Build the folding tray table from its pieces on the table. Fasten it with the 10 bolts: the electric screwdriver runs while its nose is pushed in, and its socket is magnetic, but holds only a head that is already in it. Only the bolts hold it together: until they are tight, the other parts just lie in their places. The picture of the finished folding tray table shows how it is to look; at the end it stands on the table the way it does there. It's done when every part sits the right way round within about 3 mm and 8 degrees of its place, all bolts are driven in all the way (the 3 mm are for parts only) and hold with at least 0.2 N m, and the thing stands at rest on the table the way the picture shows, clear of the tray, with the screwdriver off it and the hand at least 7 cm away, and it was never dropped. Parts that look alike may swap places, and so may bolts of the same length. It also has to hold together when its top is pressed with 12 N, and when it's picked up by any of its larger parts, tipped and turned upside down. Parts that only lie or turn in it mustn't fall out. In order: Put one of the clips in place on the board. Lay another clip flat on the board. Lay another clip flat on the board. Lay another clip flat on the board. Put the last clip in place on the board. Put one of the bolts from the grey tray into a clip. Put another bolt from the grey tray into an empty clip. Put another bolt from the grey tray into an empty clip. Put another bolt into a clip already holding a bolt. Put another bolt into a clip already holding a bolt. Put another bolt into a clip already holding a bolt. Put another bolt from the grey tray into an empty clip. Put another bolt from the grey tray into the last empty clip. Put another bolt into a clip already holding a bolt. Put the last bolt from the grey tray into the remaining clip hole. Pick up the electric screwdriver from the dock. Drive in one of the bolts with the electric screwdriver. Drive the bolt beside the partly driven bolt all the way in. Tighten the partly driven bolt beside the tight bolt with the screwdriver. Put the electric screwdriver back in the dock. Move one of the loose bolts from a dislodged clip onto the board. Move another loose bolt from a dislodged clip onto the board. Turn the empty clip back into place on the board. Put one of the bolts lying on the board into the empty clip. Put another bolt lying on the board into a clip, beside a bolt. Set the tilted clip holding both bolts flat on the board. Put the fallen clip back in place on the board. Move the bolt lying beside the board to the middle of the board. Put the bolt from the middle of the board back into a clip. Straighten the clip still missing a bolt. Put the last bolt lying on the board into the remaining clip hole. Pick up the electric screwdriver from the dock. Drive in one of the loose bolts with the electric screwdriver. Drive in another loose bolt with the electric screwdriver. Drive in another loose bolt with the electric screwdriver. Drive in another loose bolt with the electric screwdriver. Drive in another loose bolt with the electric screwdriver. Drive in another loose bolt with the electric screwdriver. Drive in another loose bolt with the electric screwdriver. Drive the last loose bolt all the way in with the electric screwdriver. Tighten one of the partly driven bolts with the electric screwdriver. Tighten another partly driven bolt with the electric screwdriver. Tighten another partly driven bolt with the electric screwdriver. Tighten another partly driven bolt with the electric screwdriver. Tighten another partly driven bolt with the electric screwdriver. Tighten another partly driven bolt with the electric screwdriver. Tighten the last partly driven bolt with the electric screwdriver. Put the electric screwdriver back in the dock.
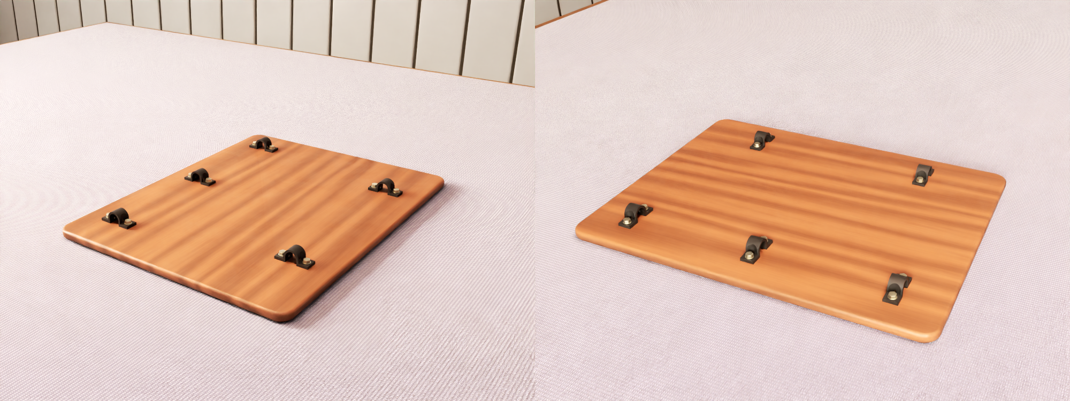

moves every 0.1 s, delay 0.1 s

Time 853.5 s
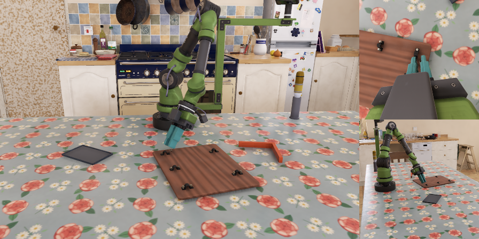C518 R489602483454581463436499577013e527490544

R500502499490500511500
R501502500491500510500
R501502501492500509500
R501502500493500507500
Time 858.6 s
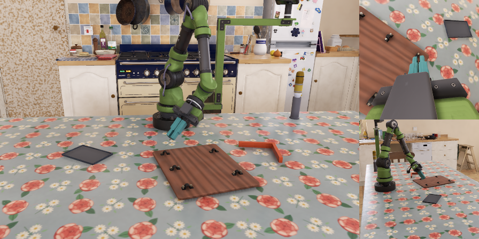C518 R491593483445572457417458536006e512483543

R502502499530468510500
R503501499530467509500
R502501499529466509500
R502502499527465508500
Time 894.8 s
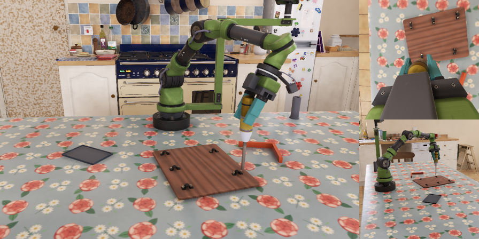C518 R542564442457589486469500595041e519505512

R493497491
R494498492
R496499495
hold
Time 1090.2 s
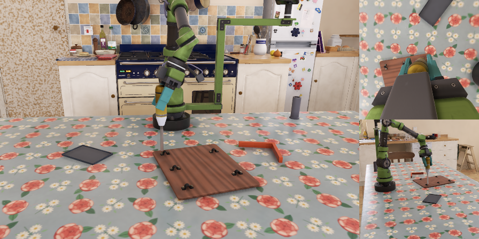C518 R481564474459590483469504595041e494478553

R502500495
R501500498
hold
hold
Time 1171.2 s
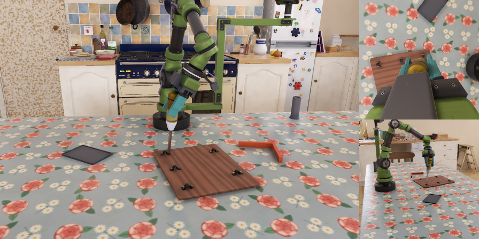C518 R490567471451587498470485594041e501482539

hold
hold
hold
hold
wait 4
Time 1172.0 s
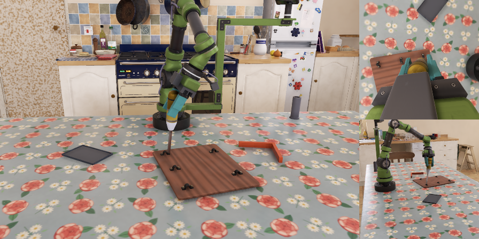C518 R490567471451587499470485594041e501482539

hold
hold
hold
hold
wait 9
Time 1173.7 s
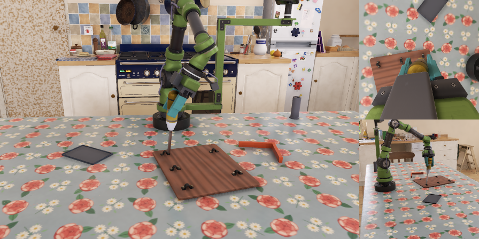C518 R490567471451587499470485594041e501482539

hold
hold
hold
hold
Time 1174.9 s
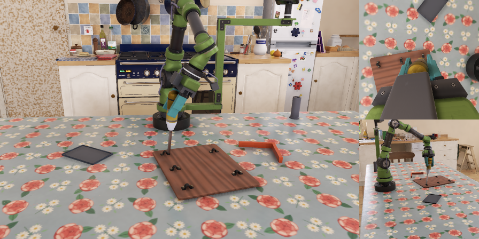C518 R490567471451587499470485594041e501482539

hold
hold
hold
hold
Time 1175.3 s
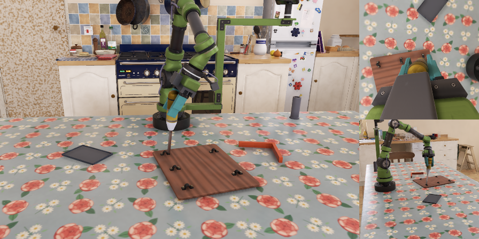C518 R490567471451587499470485594041e501482539

hold
hold
hold
hold
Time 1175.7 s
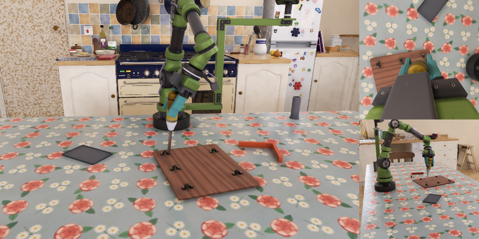C518 R490567471451587499470485594041e501482539

hold
hold
hold
hold
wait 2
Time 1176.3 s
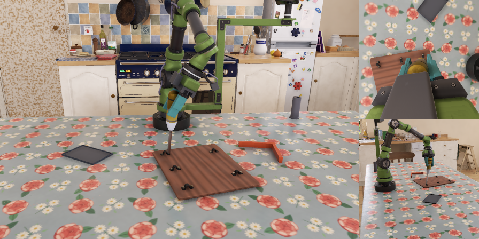C518 R490567471451587499470485594041e501482539

hold
hold
hold
hold
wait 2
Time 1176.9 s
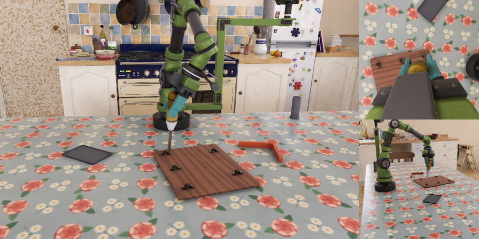C518 R490567471451587499470485594041e501482539

hold
hold
hold
hold
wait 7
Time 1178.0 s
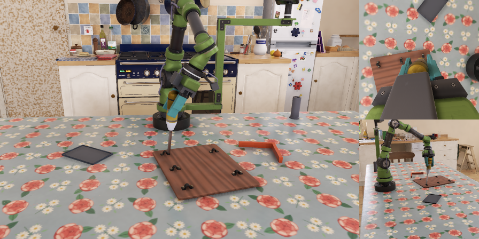C518 R490567471451587499470485594041e501482539

hold
hold
R499500500
R499500501
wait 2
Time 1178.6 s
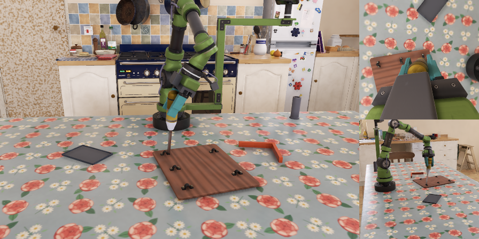C518 R489567471451587499470485594041e501482539

hold
R499501500
hold
hold
hold
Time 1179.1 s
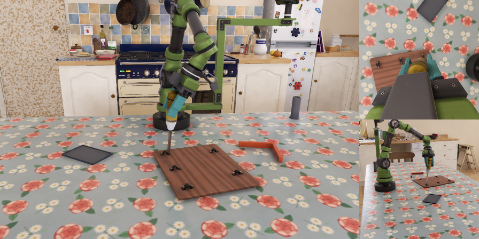C518 R489567471451587499470485594041e501482539

hold
hold
hold
hold
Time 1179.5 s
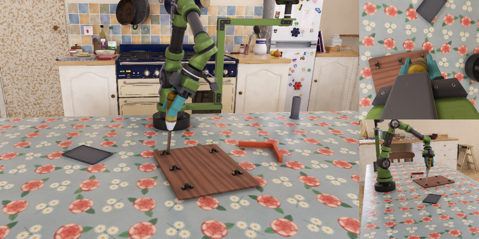C518 R489567471451587500470484594041e501482539

hold
hold
hold
hold
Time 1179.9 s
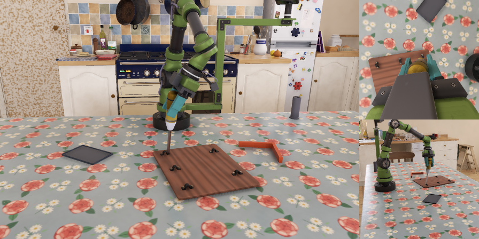C518 R489567471451587500470484594041e501482539

hold
hold
hold
hold
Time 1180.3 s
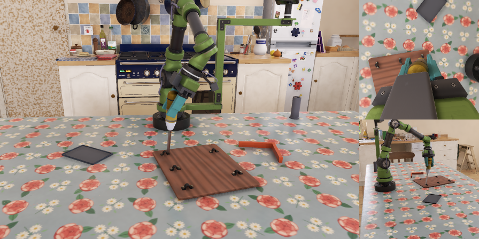C518 R489567471451587500470484594041e501482539

hold
hold
hold
hold
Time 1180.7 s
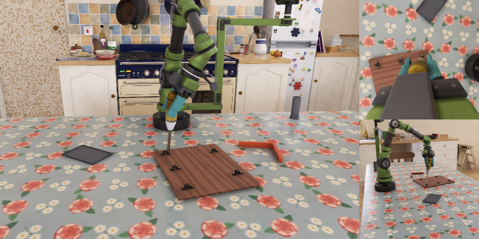C518 R489567471451587500470484594041e501482539

hold
hold
hold
hold
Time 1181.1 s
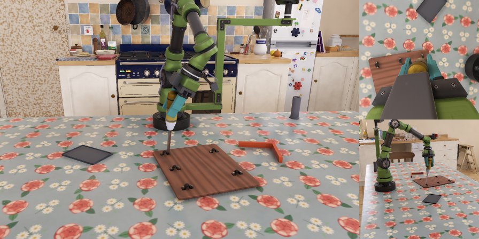C518 R489567471451587500470484594041e501482539

hold
hold
hold
hold
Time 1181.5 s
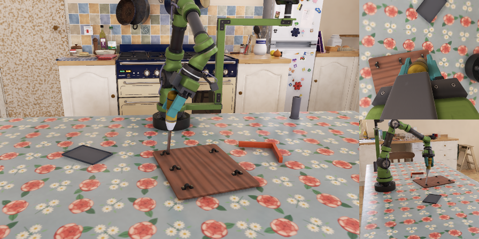C518 R489567471451587500470484594041e501482539

hold
hold
hold
hold
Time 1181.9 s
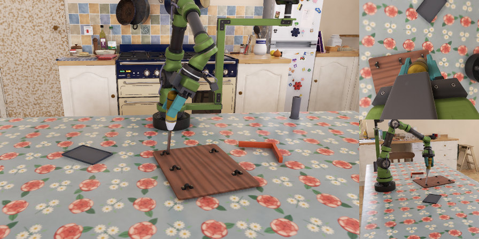C518 R489567471451587500470484594041e501482539

hold
hold
hold
hold
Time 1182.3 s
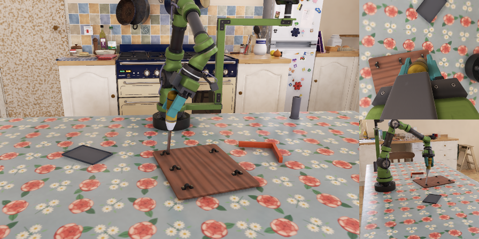C518 R489567471451587500470484594041e501482539

hold
hold
R500500500
R500499500
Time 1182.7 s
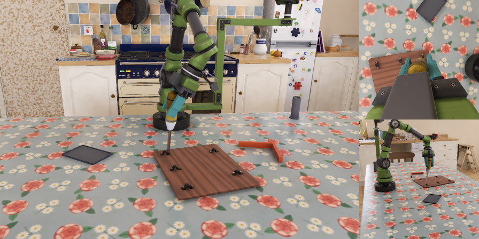C518 R489567471451587500470484594041e501482539

R500498500
R500496500
R499494502498500500500
R497493506495500498500
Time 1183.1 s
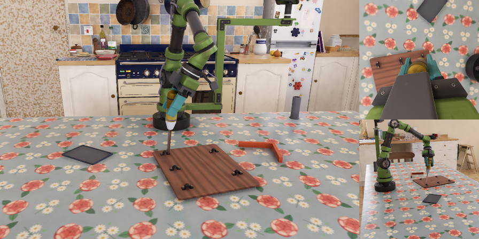C518 R489566472451587498470486594041e500481541

R495492509492500495500
R495493508490500494500
R497495505491500495500
R499498502494500497500
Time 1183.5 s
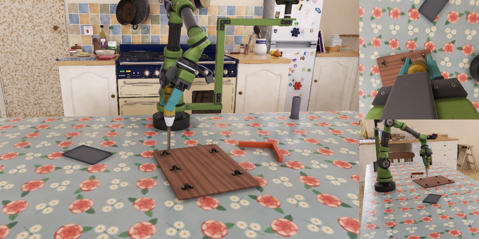C518 R487564474457589487469499595041e496479549

R500499500497500499500
hold
hold
hold
hold
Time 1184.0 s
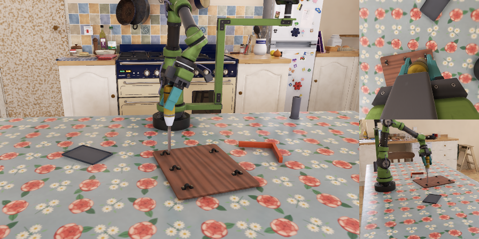C518 R487564475458589483469504595041e494478552

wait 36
R499500498502500500500
R499502496506500500500
R498503494509500500500
R498503494509500500500
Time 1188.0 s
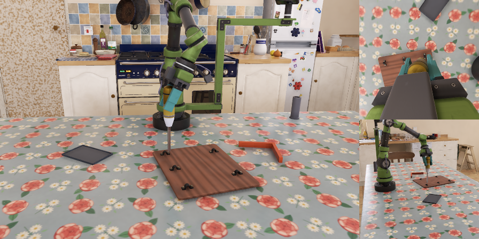C518 R487565473458590490469496595041e496479547

R498503496507500500500
R499502498504500500500
R500501499
R500501499
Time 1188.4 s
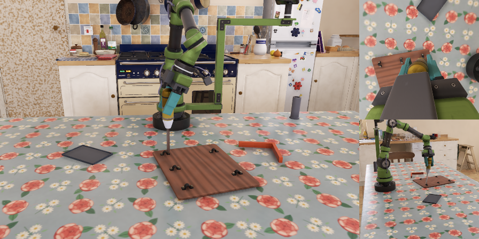C518 R486566472459591497469490595041e498480543

hold
R500500501
hold
hold
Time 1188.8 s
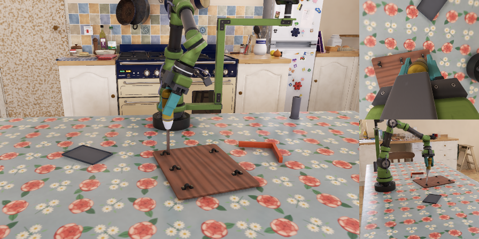C518 R486566472459591496469490595041e498480543

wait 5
R500500500
hold
R501501500
hold
hold
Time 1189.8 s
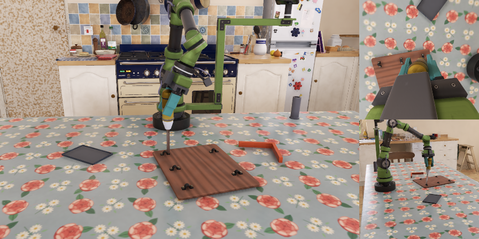C518 R486567472459591496469490595041e498480543

R500500500
hold
hold
R500499499
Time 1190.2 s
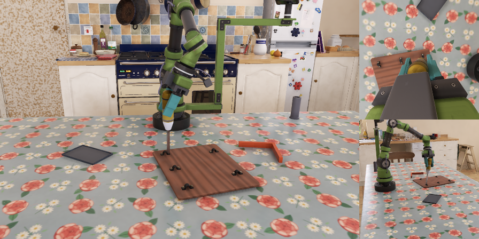C518 R486567472459591497469489595041e498481543

hold
R500499499
hold
hold
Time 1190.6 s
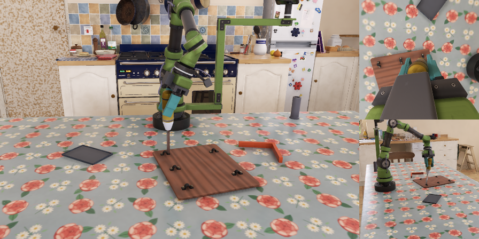C518 R486567472459591497469489595041e498481542

hold
hold
hold
hold
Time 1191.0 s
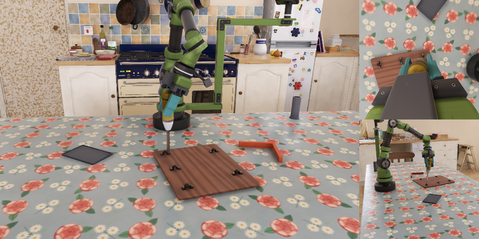C518 R486567472459591497469489595041e498481542

hold
hold
hold
hold
hold
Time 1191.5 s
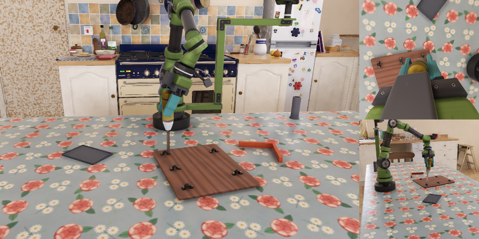C518 R486567472459591497469489595041e498481542

hold
hold
hold
hold
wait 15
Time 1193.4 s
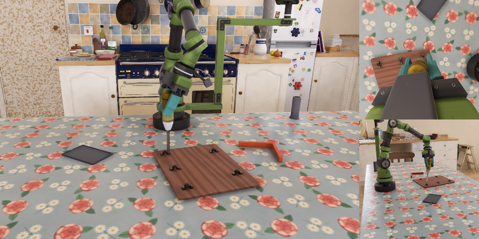C518 R486567472459591497469489595041e498481542

hold
hold
hold
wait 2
R500499501499500500500
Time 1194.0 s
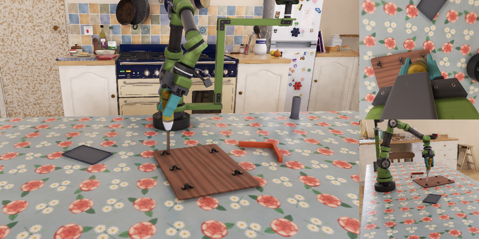C518 R486567472459591497469489595041e498481542

R500499502498500500500
R500499505496500500500
R500499506495500500500
R500499508494500500500
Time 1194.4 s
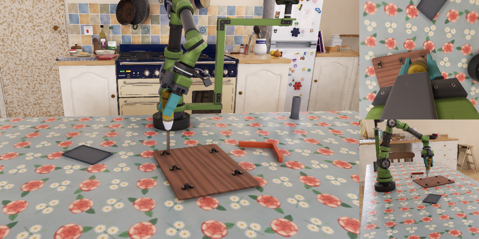C518 R486567474459591493469494595041e497480546

R500499509493500500500
R500499511493500500500
R500500510493500500500
R500500506
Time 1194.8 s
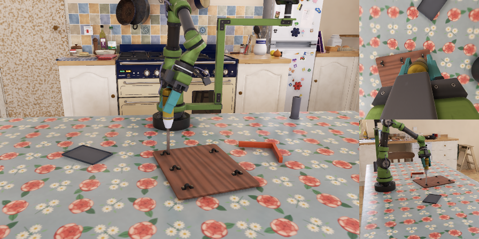C518 R486567477458590484469502595041e494478552

R500500501
hold
R500500499
R500500499500500500500
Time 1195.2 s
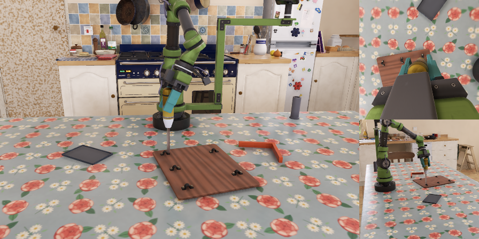C518 R486567478459589483469504595041e493478554

hold
hold
hold
hold
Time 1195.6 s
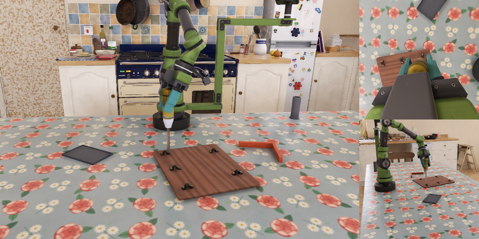C518 R486567478459589483469503595041e493478554

hold
hold
hold
hold
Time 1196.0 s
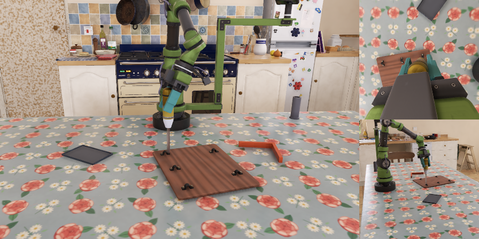C518 R486567478459589483469503595041e493478554

hold
hold
hold
hold
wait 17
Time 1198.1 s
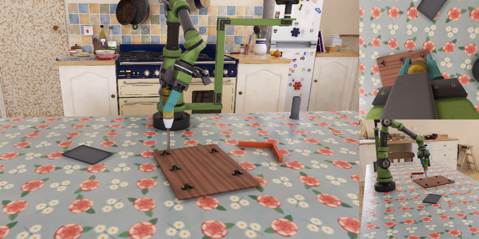C518 R486567478459589483469503595041e493478554

hold
hold
R500501500
hold
R500502500
R500503500
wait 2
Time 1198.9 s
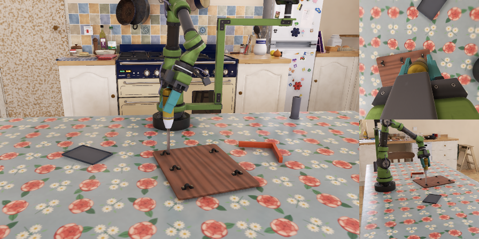C518 R486567478458589483469504595041e494478554

R500503500
hold
R500504500
hold
